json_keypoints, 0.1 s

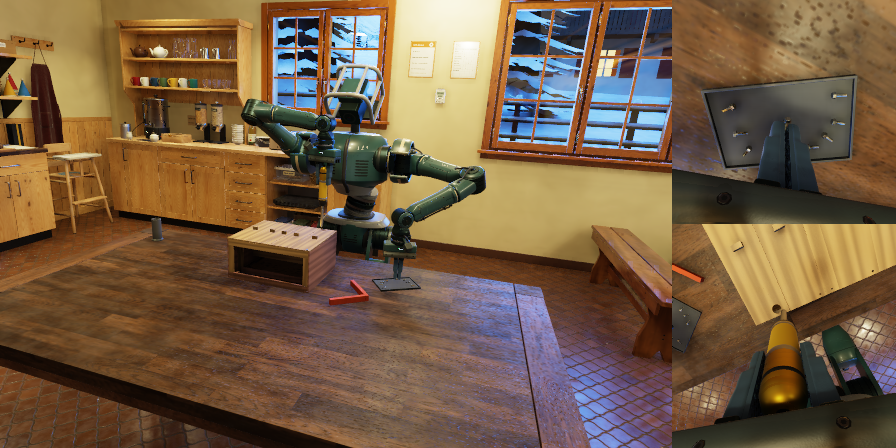R 319 -28 1092, 0 0 -100, -21 -98 0, 31. L 387 285 799, 0 0 -100, 25 -97 0, 2. Base. Camera 1799 502 1369, -92 -29 -27, -32 95 5
{"right": {"points": [319.1, -27.4, 1212.2, 324.2, -2.7, 1092.2, 313.3, -52.6, 1092.3]}, "left": {"points": [386.7, 285.0, 918.6, 389.7, 274.3, 798.6, 384.4, 295.4, 798.6]}, "base": [0.0, 0.0, 0.000]}

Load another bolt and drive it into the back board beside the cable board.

{"right": {"points": [318.8, -29.3, 1211.6, 320.5, -19.5, 1091.5, 316.1, -39.3, 1091.6]}, "left": {"points": [386.9, 284.8, 918.5, 389.4, 275.1, 798.5, 384.5, 294.5, 798.5]}, "base": [-0.1, -0.2, 0.000]}
